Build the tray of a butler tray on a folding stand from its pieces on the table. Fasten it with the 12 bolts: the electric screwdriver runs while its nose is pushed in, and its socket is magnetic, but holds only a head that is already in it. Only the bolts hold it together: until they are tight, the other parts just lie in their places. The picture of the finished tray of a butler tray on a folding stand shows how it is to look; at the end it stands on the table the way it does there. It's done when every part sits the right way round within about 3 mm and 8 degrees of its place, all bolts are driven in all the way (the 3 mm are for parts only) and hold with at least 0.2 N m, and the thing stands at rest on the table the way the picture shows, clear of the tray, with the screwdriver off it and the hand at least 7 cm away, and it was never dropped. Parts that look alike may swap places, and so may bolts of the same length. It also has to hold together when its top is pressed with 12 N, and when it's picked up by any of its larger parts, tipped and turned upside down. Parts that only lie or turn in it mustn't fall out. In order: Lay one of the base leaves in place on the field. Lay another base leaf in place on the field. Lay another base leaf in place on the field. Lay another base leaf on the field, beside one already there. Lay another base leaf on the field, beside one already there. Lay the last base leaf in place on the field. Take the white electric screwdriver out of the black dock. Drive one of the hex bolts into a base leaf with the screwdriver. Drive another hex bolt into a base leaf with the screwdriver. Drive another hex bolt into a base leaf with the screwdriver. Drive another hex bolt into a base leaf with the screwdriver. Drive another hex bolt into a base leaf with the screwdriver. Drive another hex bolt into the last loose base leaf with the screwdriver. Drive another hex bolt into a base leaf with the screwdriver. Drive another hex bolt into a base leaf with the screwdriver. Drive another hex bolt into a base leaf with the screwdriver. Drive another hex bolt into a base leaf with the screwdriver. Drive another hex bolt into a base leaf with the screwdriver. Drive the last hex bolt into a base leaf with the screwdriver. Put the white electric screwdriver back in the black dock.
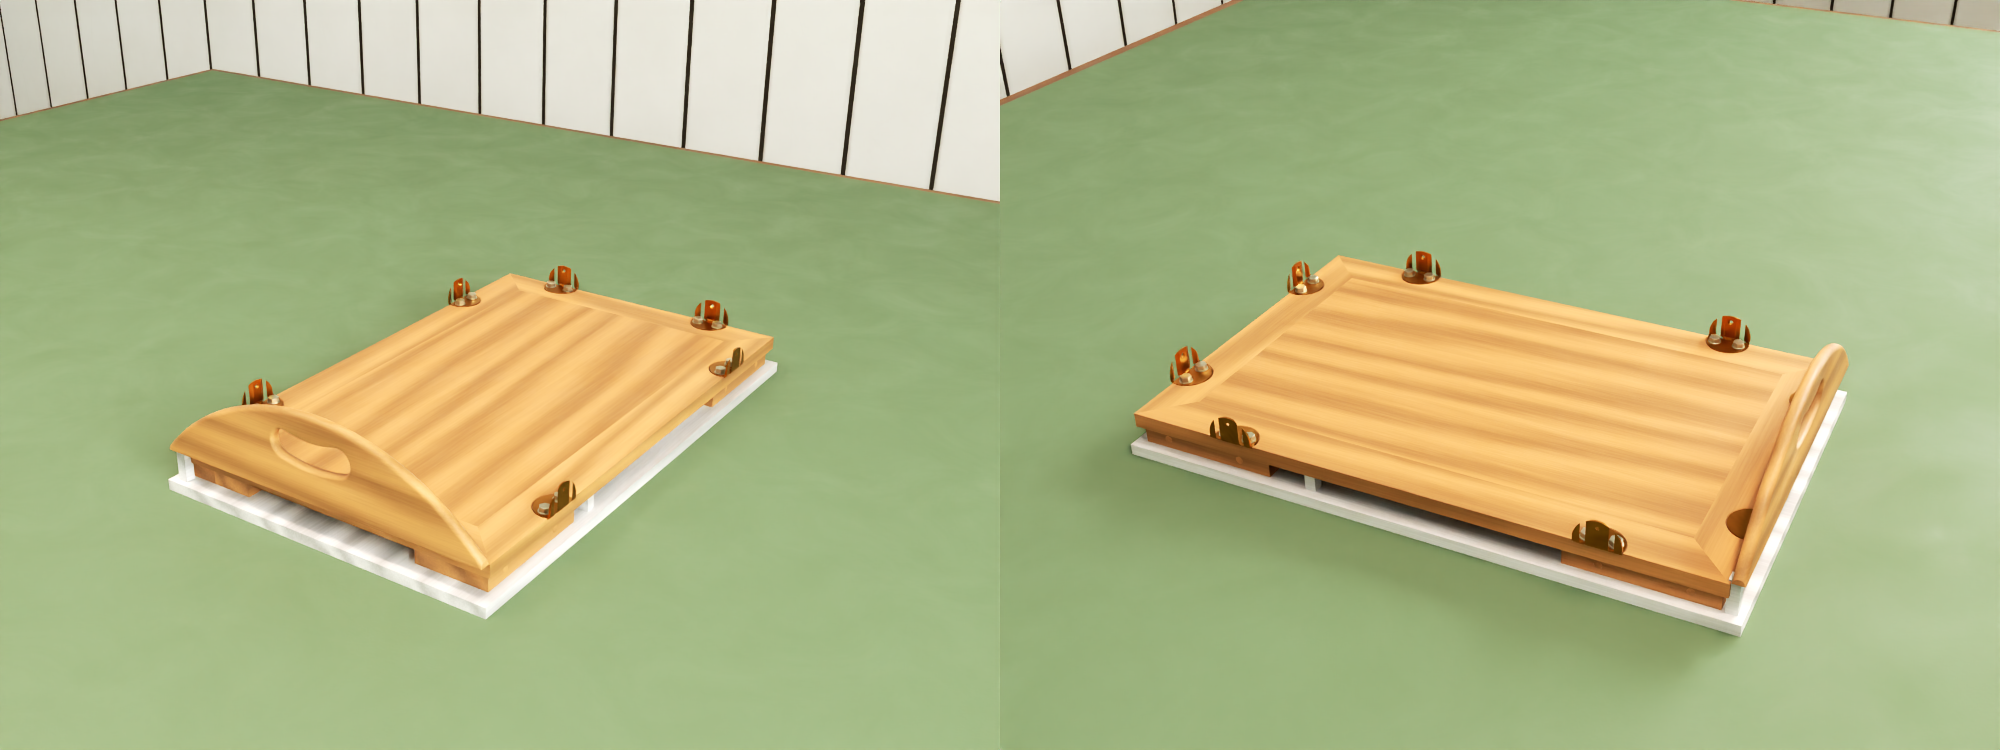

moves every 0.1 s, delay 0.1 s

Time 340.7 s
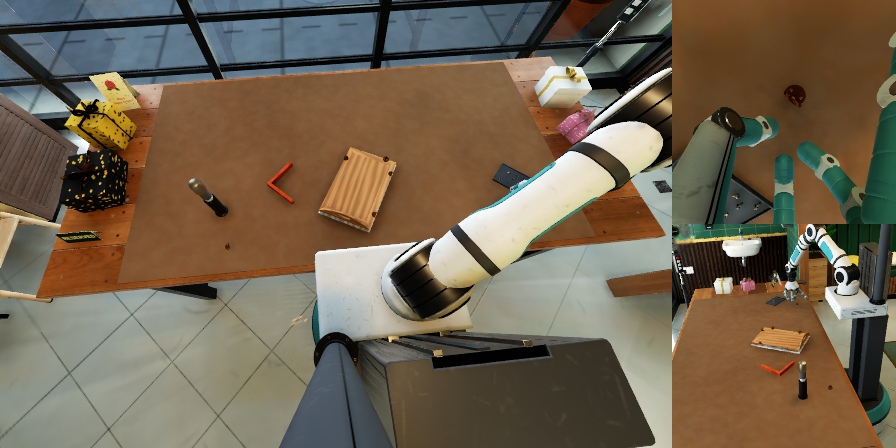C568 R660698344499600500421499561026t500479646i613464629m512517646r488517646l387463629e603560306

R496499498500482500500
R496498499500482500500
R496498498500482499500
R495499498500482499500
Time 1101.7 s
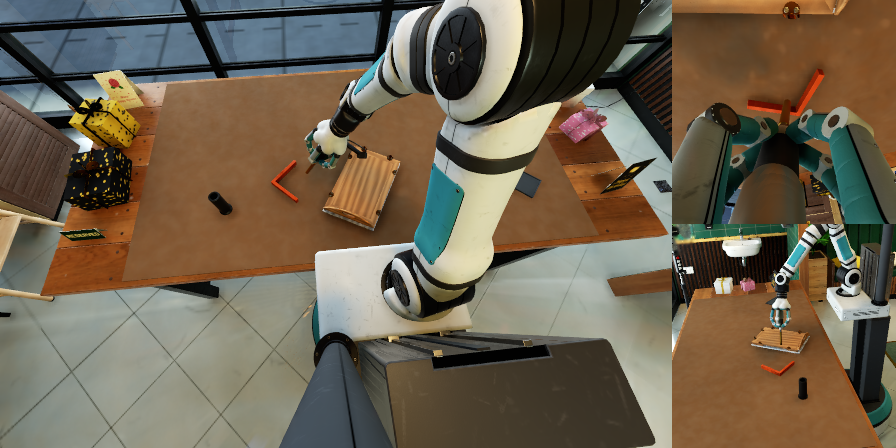C568 R488660371458590509411461475020t500478644i517493641m510512640r490513641l482493643e536531296

Rt499520488
Rt499520488
Rt499520488
Rt499520488
Rt499520488
Rt499520488
R501495498501500500500t499520488
R501486495502500501500t499520488r512481484
R495479493504496501500t499520487
R479477493505488499500t499520487
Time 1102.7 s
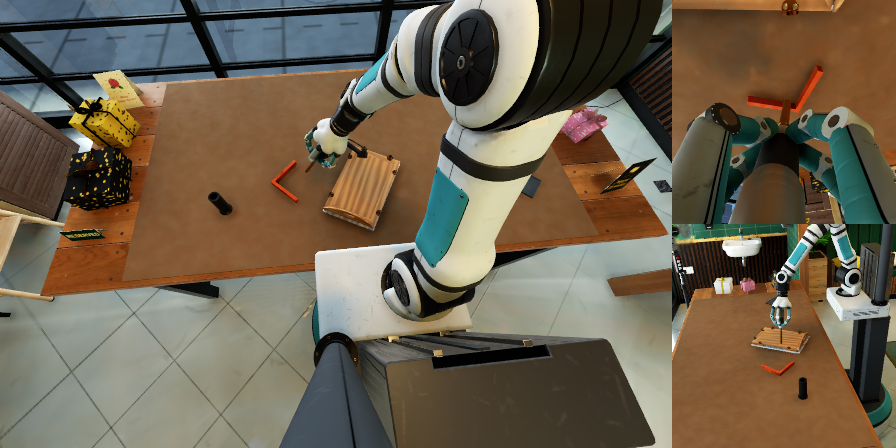C568 R487655369457589511412461472020t500478643i517493641m510512640r490513641l482493643e537529291

R464479494504480497500t499520487
R456484495503476496500t499520488
R453490494503475495500t499520488
R452494492503475494500t499520488
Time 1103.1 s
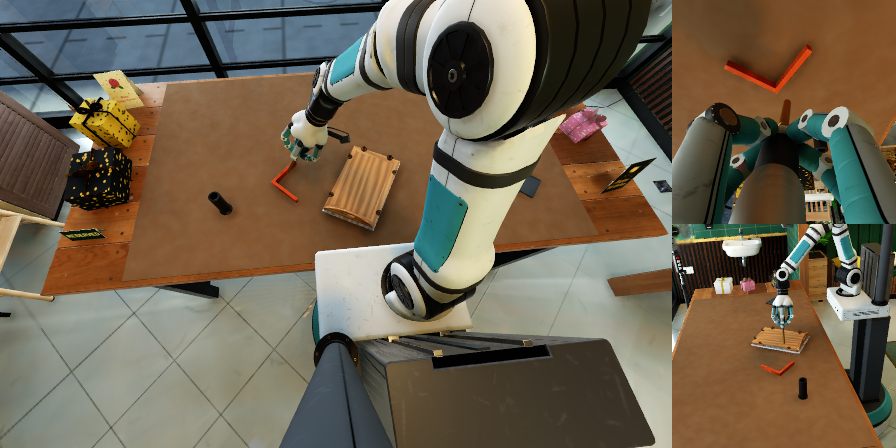C568 R469649367460592502425469442020t500478643i517493641m510512640r490513641l482493643e531530293

R451495490504476494500t499520488
R451497490504477495500t499520487
R452496490504477495500t499520487
R452494489505478494500t499520488
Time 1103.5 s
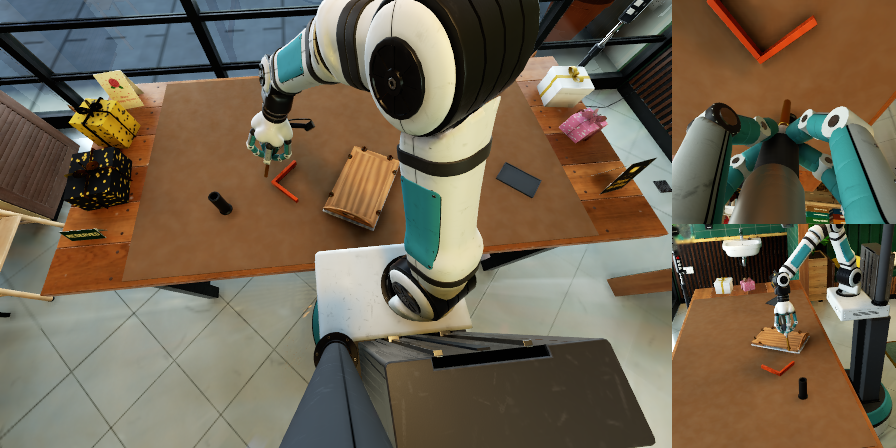C568 R447648363470595494448479417020t500478643i517493641m510512640r490513641l482493643e520535298

R452493487505479494500t499520488m489484486
R452494485506480495500t499520488
R452495485507480495500t499520488
R452496486507480494500t499520488
